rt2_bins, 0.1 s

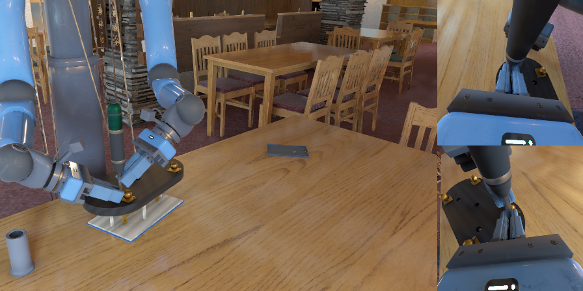R 522 -118 119, 17 85 -49, 98 -20 0, 9. L 524 -95 154, 6 -80 -60, -100 -8 1, 9. Base. Camera 1291 -403 573, -74 55 -38, 58 81 3

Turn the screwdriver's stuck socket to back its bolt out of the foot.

0 128 128 128 128 128 128 255 128 128 128 128 128 128 255 128 128 128
